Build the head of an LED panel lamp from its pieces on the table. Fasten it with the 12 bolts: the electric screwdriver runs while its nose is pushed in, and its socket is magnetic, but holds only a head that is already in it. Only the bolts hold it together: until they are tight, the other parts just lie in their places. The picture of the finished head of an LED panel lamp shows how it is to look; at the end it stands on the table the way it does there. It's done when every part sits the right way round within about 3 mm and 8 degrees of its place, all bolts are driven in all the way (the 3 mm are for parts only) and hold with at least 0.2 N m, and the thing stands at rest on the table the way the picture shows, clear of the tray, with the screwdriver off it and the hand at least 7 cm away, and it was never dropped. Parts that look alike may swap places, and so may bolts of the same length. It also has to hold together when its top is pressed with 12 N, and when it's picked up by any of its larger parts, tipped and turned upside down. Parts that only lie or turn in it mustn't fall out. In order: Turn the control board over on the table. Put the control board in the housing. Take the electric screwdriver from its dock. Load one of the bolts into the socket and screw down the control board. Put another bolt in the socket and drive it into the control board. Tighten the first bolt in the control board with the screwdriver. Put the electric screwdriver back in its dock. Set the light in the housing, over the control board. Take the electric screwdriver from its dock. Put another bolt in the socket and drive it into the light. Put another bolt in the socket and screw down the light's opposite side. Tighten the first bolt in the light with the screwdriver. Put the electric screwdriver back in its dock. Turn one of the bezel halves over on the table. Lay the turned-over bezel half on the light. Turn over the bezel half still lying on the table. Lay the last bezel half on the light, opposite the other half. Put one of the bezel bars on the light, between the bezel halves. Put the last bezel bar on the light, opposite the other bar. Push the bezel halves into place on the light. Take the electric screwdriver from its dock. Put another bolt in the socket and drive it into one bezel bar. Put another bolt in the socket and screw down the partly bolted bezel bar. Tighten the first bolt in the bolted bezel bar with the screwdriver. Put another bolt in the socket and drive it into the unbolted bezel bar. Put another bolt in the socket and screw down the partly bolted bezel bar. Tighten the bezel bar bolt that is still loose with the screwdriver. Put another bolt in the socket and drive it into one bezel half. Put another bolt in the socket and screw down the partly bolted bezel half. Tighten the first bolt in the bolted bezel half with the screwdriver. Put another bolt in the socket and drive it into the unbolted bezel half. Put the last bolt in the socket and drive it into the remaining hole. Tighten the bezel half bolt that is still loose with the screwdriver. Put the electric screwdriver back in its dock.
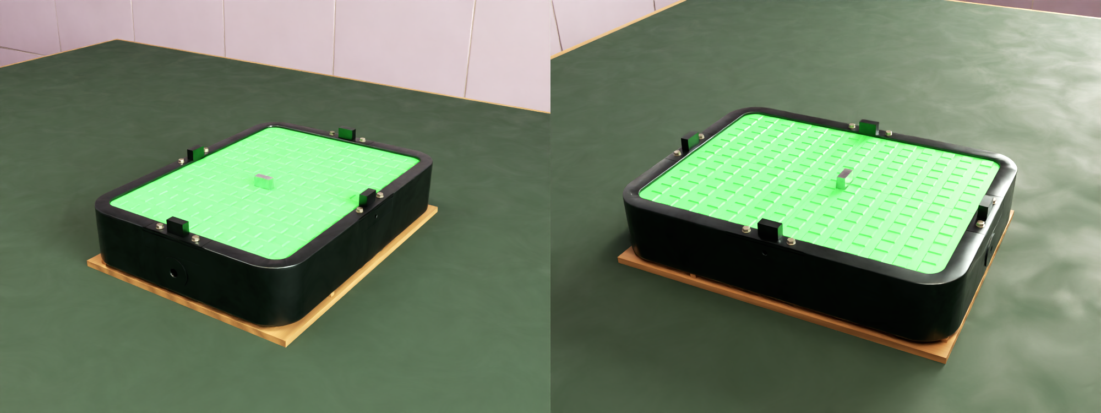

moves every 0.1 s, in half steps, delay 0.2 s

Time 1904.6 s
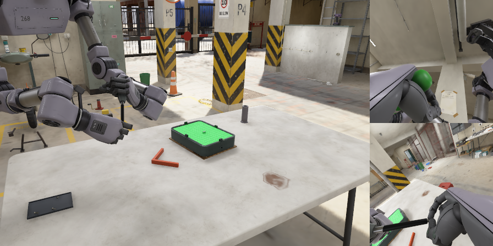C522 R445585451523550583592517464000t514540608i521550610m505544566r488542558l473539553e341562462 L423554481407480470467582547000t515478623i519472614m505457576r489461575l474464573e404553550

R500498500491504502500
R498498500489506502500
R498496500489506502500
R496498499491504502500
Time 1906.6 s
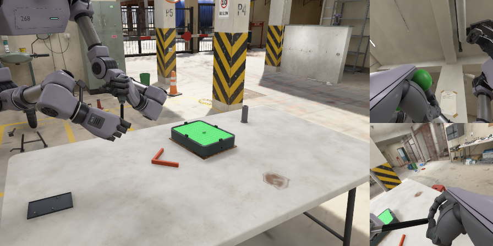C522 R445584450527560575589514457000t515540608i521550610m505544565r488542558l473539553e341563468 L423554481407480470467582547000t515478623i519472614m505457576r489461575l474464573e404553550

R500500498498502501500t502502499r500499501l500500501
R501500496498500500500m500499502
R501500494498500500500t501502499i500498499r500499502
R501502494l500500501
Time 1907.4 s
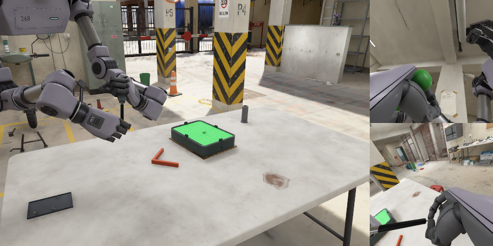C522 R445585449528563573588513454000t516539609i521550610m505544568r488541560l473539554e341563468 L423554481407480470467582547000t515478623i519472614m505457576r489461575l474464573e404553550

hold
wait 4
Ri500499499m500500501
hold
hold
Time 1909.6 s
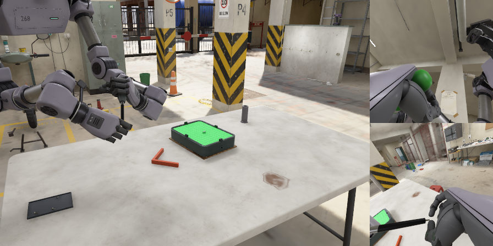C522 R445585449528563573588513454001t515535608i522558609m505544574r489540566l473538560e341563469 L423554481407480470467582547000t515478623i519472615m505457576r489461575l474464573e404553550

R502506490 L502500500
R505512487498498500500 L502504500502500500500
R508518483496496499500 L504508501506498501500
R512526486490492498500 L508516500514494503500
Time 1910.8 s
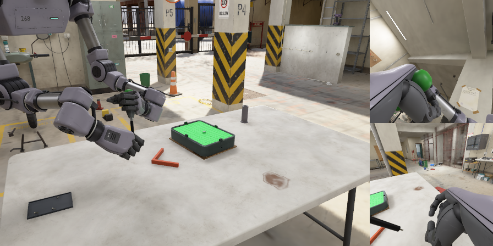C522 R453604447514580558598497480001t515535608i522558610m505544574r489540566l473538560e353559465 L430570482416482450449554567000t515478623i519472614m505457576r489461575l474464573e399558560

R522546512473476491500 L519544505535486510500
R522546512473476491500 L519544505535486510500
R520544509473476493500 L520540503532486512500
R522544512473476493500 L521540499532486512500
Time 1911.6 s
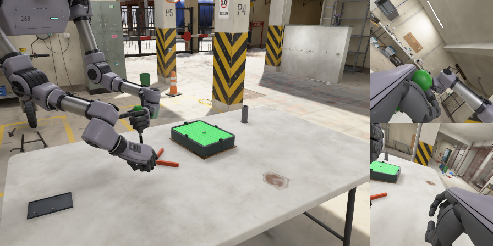C522 R462624451508596527597487520001t515535608i522558610m505544574r489540566l473538560e370551466 L439589482429497429429508570000t515478623i519472614m505457576r489461575l474464573e390562568

R503506503494496499500 L504504499506496501500
hold
R500500500
hold
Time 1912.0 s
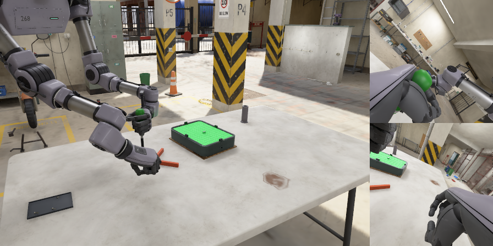C522 R463628452508598521595487527001t515535608i522558610m505544574r489540566l473538560e373548466 L440592482432500427427501568000t515478623i519472614m505457576r489461575l474464573e389563568

L500498500502500499500
hold
hold
hold
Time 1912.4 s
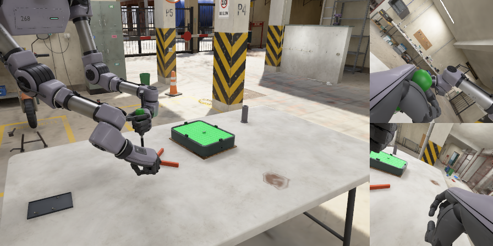C522 R463627452508598521596487526001t515535608i522558610m505544574r489540566l473538560e373548466 L440591482432501427427501568000t515478623i519472614m505457576r489461575l474464573e389563568

hold
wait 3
B500502500
B501507500
B503515500
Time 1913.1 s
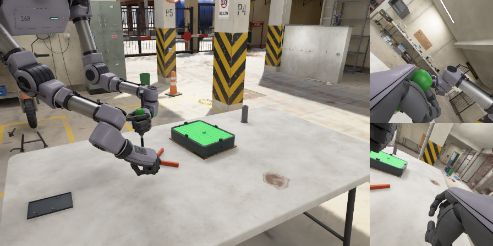C522 R463627452508598520596487526001t515535608i522558610m505544574r489540566l473538560e373548466 L441591482432501427427501568000t515478623i519472614m505457576r489461575l474464573e389563568

B505523500
B507531500
B508538500
B509544500
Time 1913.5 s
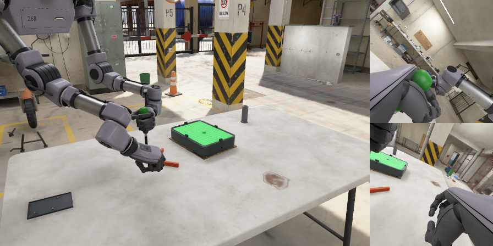C522 R469627459508598521596487526001t515535608i522558610m505544574r489540566l473538560e379548473 L446591489432501427427501568000t515478623i519472614m505457576r489461575l474464573e394563576

B510550500
B511555500
B512560500
B513564500
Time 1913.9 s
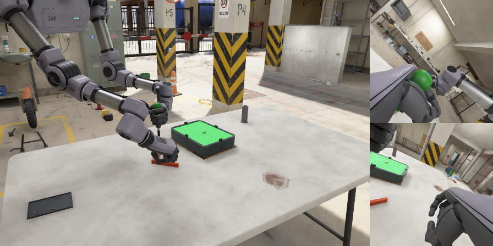C522 R482627476508598521596487526001t515535608i522558610m505544574r489540566l473538560e391548490 L459591506432501427427501568000t515478623i519472614m505457576r489461575l474464573e407563593

B513568500
B513569500
B514570500
B515571500
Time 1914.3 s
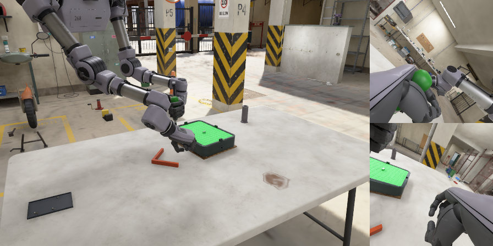C522 R499627500508598521596487526001t515535608i522558610m505544574r489540566l473538560e409548514 L476591530432501427427501568000t515478623i519472614m505457576r489461575l474464573e424563616

B514571501
B513568501
B513567500
B513563500
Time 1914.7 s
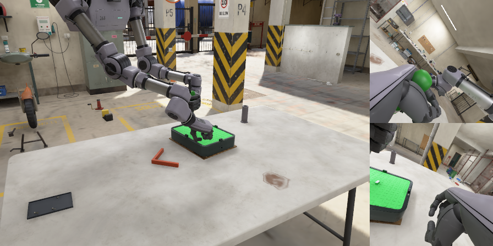C522 R518627524508598520595487527001t515535608i522558610m505544574r489540566l473538560e427548539 L495591555432501427427501568000t515478623i519472614m505457576r489461575l474464573e443563641

B512560500
B511555500
B510548500
B509542500
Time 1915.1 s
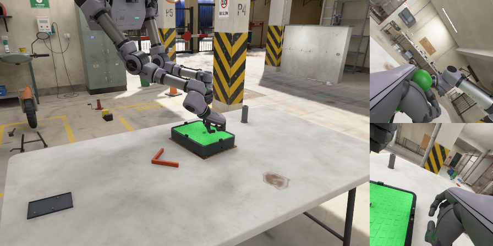C522 R534627546508598521595487527001t515535608i522558610m505544574r489540566l473538560e443548560 L511591576432501427427501568000t515478623i519472614m505457576r489461575l474464573e459563662

B507536500
B506528500
B504521500
B503513500
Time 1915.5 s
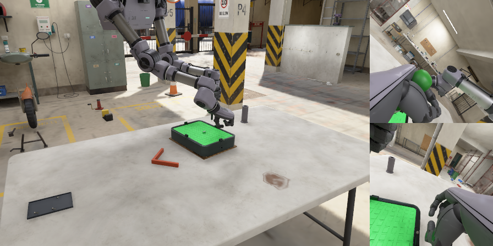C522 R543628559508598521595487527001t515535608i522558610m505544574r489540566l473538560e453548573 L520591589432501427427501568000t515478623i519472614m505457576r489461575l474464573e468563675

hold
L499500498
hold
hold
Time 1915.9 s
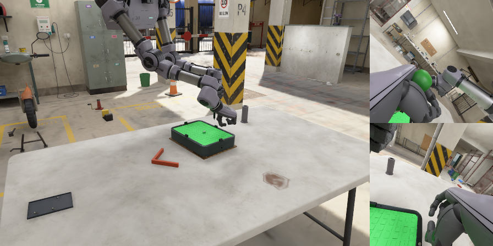C522 R545627561508598520595487527001t515535608i522558610m505544574r489540566l473538560e455548575 L522591591432501427427501568000t515478623i519472614m505457576r489461575l474464573e470563678

hold
hold
hold
hold
hold
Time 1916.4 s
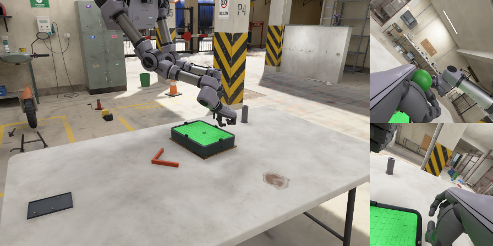C522 R545627561508598521595487527001t515535608i522558610m505544574r489540566l473538560e455548575 L522591591432501427427501568000t515478623i519472614m505457576r489461575l474464573e470563678

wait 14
Li499515487
hold
hold
Li499515487
hold
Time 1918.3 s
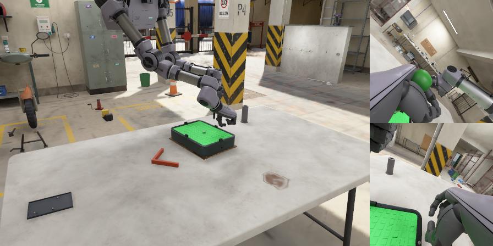C522 R545627561508598521595487527001t515535608i522558610m505544574r489540566l473538560e455548575 L522591591432501427427501568000t515478623i519472615m505457576r489461575l474464573e470563678

hold
hold
hold
hold
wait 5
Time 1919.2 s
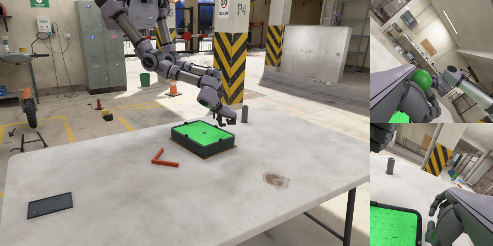C522 R545627561508598521595487527001t515535608i522558610m505544574r489540566l473538560e455548575 L522591591432501427427501568000t515478623i519472614m505457576r489461575l474464573e470563678

hold
hold
hold
hold
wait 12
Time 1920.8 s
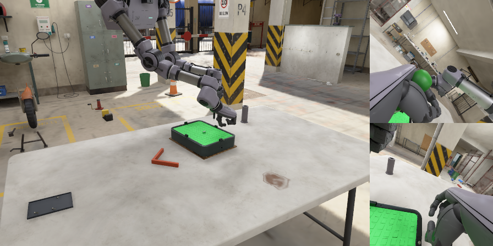C522 R545627561508598521595487527001t515535608i522558610m505544574r489540566l473538560e455548575 L522591591432501427427501568000t515478623i519472614m505457576r489461575l474464573e470563678

hold
hold
hold
hold
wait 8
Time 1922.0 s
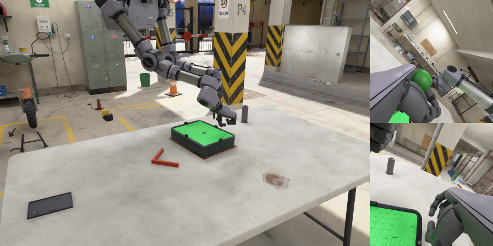C522 R545627561508598521595487527001t515535608i522558610m505544574r489540566l473538560e455548575 L522591591432501427427501568000t515478623i519472614m505457576r489461575l474464573e470563678

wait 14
L501504502
L501510502
L501516504
L501520504
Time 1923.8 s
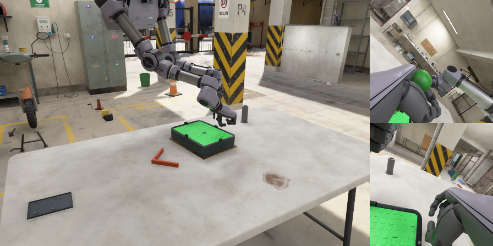C522 R545627561508598521595487527001t515535608i522558610m505544574r489540566l473538560e455548575 L522592592432501427427501568000t515478623i519472614m505457576r489461575l474464573e471563678

L499522504
L500520500
L500516498
L502510499
